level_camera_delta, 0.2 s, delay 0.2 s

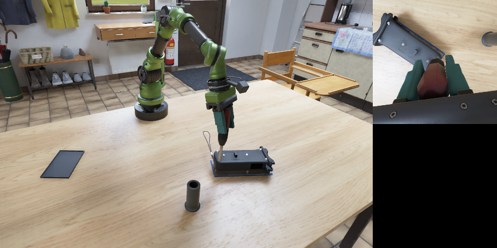R 135 383 624, 23 96 -19, -66 1 -75, 34. Camera 584, 2 52 86, 100 -3 0

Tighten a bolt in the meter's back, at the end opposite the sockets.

R499496500500500501466
